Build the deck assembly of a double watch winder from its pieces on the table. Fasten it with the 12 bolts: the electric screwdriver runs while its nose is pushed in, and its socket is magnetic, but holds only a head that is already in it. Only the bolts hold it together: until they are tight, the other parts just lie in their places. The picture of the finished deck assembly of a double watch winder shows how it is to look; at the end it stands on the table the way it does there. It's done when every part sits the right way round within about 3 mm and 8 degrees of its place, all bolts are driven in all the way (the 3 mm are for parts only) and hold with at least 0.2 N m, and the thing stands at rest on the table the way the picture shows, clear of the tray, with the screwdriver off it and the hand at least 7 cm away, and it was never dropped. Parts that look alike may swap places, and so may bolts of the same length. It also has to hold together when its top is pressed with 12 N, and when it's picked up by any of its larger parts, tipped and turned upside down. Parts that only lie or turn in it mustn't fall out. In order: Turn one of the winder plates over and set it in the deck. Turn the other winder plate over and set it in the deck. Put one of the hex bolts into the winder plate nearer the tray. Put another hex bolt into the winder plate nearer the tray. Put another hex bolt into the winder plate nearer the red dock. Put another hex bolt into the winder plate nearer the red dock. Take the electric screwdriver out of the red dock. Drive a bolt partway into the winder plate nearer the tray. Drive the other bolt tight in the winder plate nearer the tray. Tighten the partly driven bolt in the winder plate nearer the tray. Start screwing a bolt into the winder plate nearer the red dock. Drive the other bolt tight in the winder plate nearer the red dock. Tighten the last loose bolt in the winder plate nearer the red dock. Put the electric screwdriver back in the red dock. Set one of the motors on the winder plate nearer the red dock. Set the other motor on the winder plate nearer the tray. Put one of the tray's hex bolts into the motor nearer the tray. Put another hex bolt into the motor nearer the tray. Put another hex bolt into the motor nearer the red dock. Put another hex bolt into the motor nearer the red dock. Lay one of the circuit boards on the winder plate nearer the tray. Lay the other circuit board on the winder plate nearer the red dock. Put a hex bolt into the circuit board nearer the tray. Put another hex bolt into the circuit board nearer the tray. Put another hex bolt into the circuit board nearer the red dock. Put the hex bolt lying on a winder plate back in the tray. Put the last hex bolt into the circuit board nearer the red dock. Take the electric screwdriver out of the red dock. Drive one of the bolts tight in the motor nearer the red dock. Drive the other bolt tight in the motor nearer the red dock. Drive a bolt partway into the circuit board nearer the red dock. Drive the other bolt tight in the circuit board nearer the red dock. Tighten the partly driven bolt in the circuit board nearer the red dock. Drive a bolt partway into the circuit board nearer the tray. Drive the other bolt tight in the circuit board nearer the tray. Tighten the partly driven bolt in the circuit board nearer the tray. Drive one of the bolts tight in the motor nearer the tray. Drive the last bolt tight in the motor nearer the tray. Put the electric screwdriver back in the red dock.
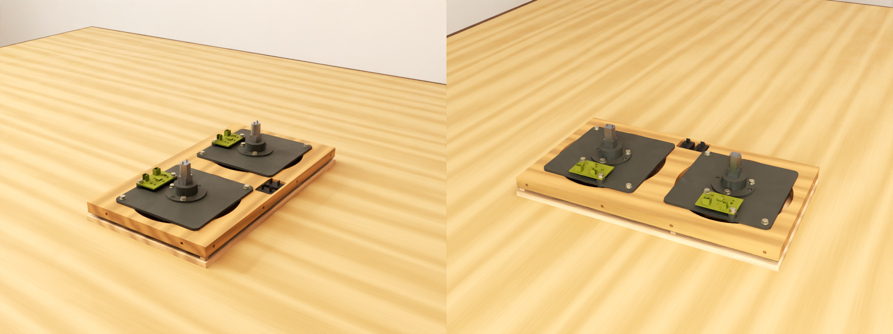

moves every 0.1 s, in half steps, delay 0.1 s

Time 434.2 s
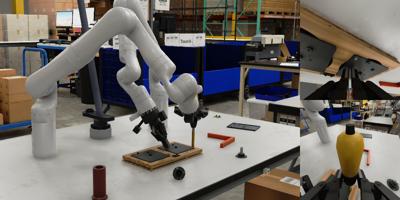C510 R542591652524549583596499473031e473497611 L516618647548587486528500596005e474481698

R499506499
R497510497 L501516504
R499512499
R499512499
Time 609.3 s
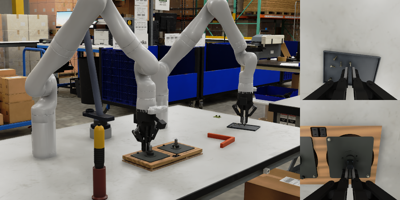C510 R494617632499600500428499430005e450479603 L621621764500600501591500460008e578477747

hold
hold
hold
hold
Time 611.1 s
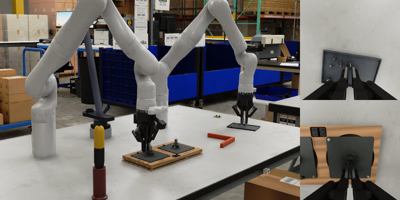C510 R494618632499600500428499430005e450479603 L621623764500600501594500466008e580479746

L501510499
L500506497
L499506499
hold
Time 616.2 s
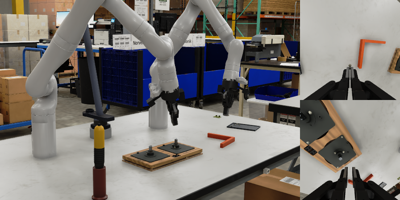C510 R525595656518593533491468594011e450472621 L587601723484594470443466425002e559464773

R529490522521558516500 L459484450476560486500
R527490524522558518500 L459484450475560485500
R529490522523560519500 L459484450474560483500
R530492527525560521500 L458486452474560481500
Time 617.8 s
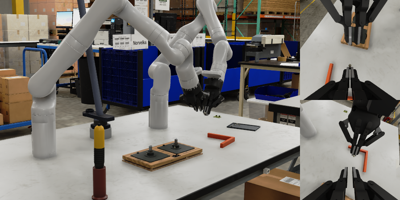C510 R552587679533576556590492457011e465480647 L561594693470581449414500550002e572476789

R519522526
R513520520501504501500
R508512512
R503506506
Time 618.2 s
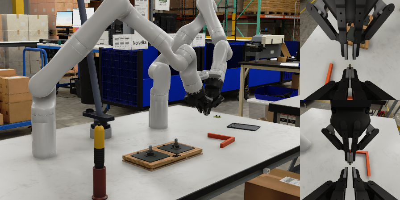C510 R556591684535574557586499449011e468483649 L561594693470581449414500550002e572476789

hold
hold
R500500500
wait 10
R501502501
R503504503501500501500
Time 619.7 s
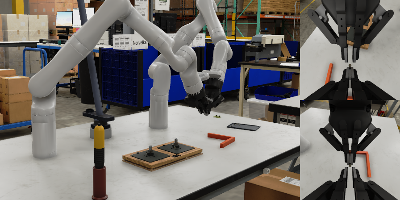C510 R556591684535574557586499449011e468483649 L561594693470581449414500550002e572476789

R504506504
R505508506
R504506507
R503508506
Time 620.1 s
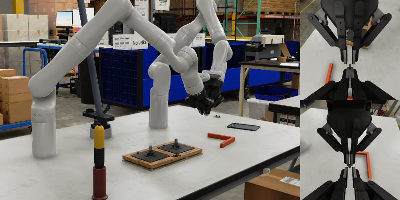C510 R557593685534574557586500449011e469484649 L561594693470581449414500550002e572476789

R503504503
hold
hold
R500500500
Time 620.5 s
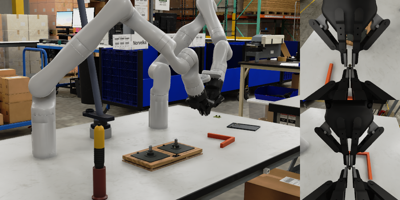C510 R557593686534574558586500449011e470485649 L561594693470581449414500550002e572476789

hold
R500500500501498499489
hold
R499502499500500500500
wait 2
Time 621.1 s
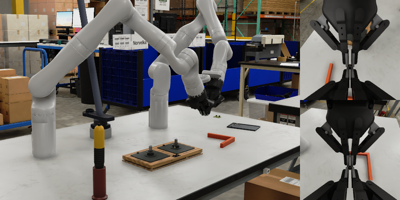C510 R557593686534574558586500450006e470485649 L561594693470581449414500550002e572476789

R501500499
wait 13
L500500500500500500514
L500500500500500500503
hold
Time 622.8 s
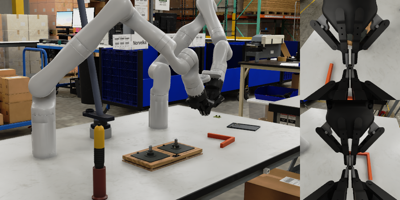C510 R557593686534574558586499450006e470485649 L561594693470581449414500550020e572476789

R497498500 L503498503
R494492497 L504494507
R489484488 L509490516
R484478477499500501500 L513486526
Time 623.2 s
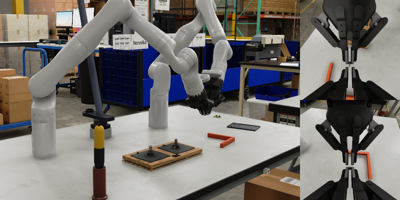C510 R556592685534574558586499450006e469483648 L562593694470581449414500550008e570475791

R472484461494498503500 L520486545501502499500
R458490449487496504500 L520490560504502496507
R441506440481494506500e471474507 L524502576507502493500
R433514434477494508500 L525512586510502493512
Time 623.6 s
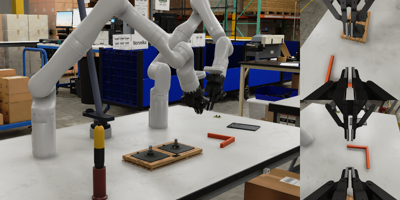C510 R547590674531579552587497452006e463478648 L566591707472583452414501551016e562473798

R430520428474492510500 L528514594512502492500
R431520425474492510500 L529512596512502492505
R431520425474492510500 L528514594513504493500
R428522425474492510500 L526514593514504492505
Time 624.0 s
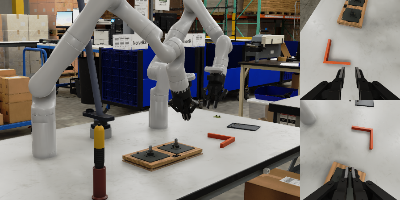C510 R532594658523589538590495457006e457473649 L572594727477588459415502553025e553471805

R429522427476490512500 L526516593514502492500
R432522427474490513500 L528516594513502491505
R431520425474492513500 L526516599513504491500
R428518425474492513500e485492519 L526514599514504492504
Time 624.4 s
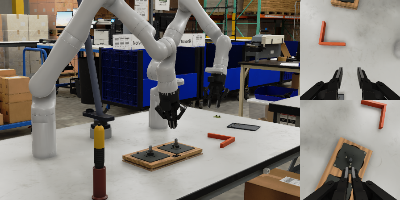C510 R517599642514596523593495464006e453470650 L578597748482593467416503555036e546470809

R428518425476490512500 L525514597514502492500
R430518428476490512500 L528516597514502492505
R436522431477492513500 L528516597513504493500
R445528441480492511500 L528516597513504493504
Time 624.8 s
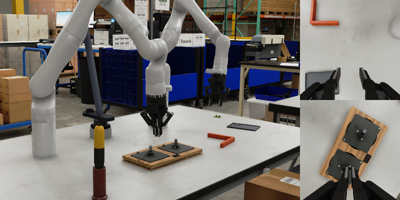C510 R502602626505600507595498470006e451469652 L583600769486596476418502557045e542471813

R463542463486494508500 L528516597514502492500
R481552480 L528516594513502491500
R493548493497500503500 L528516594513502491500
R497536497 L528516594514502492500
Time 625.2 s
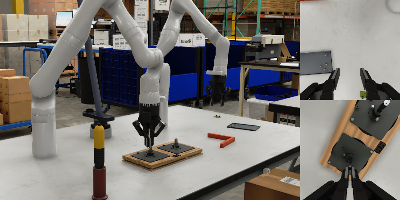C510 R496612621500600501596500473006e456473652 L589604789492599485419502559050e539472817

R501522501 L526514593514504492500
R500512500 L526510593513504493500
R500504500 L525510591513502493500
L525512583513502493500
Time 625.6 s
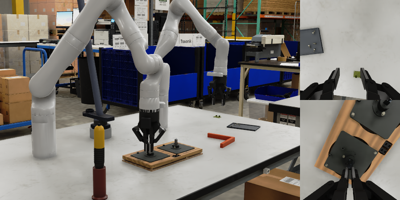C510 R497615621500600500596500473006e458474651 L595606810497600495421501561050e539475820

L518520560509502495500
L511524536507502496500
L502522514
L500516500501500499500
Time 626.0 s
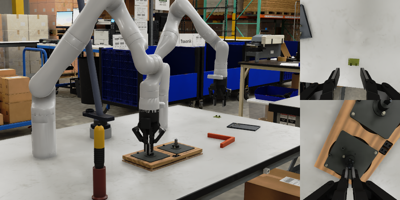C510 R497615621500600500596500473006e458474651 L598611819500600499421500562050e540477823

hold
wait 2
L500500500
hold
hold
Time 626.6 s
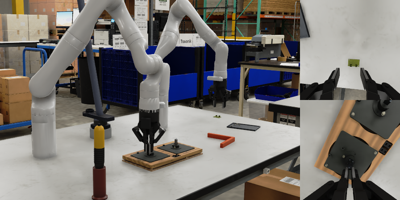C510 R497615621500600500596500473006e458474651 L598612819500600500421500562050e541478823

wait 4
R500502497
R500504497
R500506497
R499506499
hold
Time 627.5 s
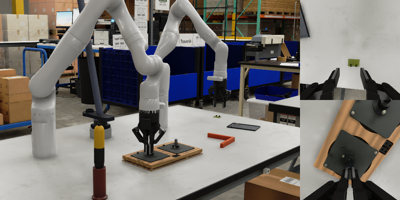C510 R497616620500600500596500473006e459475651 L598612819500600500421500562050e541478823

R500504500
hold
R500502500
R500502500
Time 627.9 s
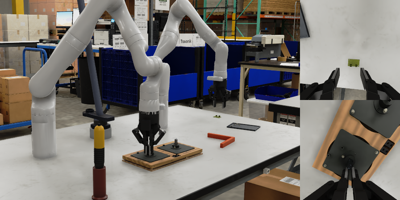C510 R497617620500600500596500473006e459475651 L598612819500600500421500562050e541478823

hold
R499502499
hold
hold
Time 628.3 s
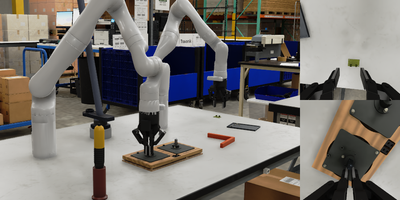C510 R497617620501600501596500473006e459475650 L598612819500600500421500562050e541478823

hold
hold
hold
R500502500
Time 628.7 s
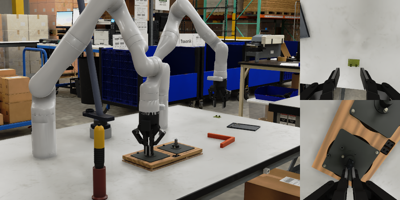C510 R497617620501600501596500473006e459475650 L598612819500600500421500562050e541478823

R500504500
hold
R500502500
hold
hold
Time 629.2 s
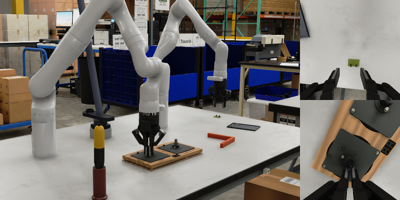C510 R497618620500600500596500473006e460475650 L598612819500600500421500562050e541478823

hold
hold
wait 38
R500500500499500499514
R500500500499500499505
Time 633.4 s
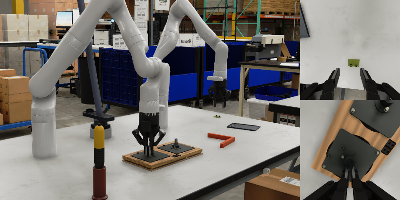C510 R496618620501600500596499473005e460475651 L598612819500600500421500562050e541478823

hold
hold
hold
hold
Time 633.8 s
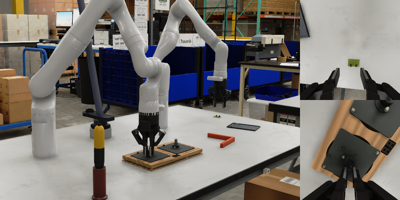C510 R496618620501600500596499473011e459475651 L598612819500600500421500562050e541478823

L500500500500498500503
R501496501 L501502501500488500503
R501488501 L500504503500472500485
R501470501 L500506503501450499500e521480461
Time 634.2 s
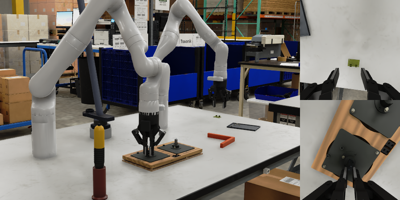C510 R497617620501600500596499473011e459475651 L598612819500600500415500553053e542477822

R497454497 L500508506501432499473e538468432
R488448490 L501506507500424497500e545468422
R475450479 L500506508502420496486e545476425
R462458465 L501504507502420496500e544482429
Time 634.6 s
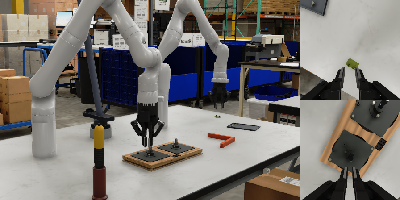C510 R493605617502600500596498473011e451469651 L598614820502600501400502494016e550471807

R449468451 L501504507502422496500e545490434
R443476444 L504504510502424496497e539494445
R442476447 L503508509500426497500
R441478446 L500510508500434497500
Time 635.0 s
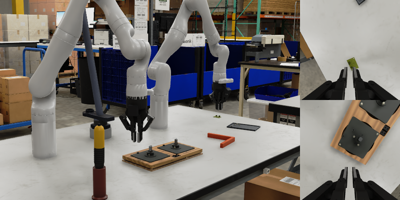C510 R483600607502600500596499473011e442464645 L598615822503600503416504446013e558470796

R440476438 L498514504500450497500
R440476433 L500514503501466499500
R437476433 L500512500500484500500
R434476433e475492476 L500508500500496500500
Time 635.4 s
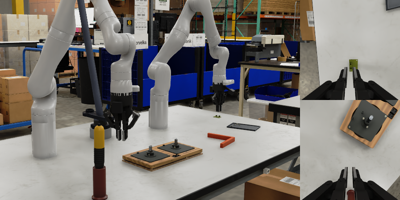C510 R469595593501600500596499473011e435460639 L598618822504600504434505425013e562471795

R439474434
R447476443
R460482460
R474490475 L500500500
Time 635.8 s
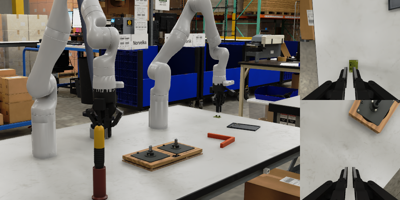C510 R458590582502600500596498473011e429459635 L598618822504600504434505425013e562472795

R490496490
R499498496
hold
hold
hold
